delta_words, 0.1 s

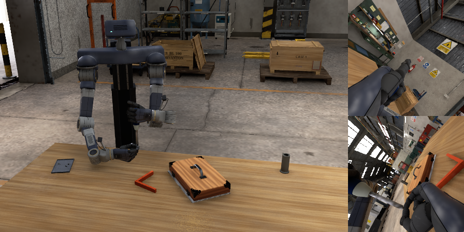R -204 830 1744, 76 -16 63, 64 4 -77, 0, tips 18 39 105, 19 52 108, 6 45 63, -10 43 56, -22 42 51. L -258 634 1782, -89 -7 46, 44 20 88, 0, tips 64 -96 80, 22 -38 74, 5 -36 74, -11 -34 73, -29 -45 76. Base. Camera 946, 0 35 93, 100 1 0

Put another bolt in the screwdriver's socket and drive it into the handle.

R right 0t500504498i501497499m500500500r500500500l500500500 L up 3 tipaway 0t500500500i500498495m500497493r500497494l500501498 B500500500
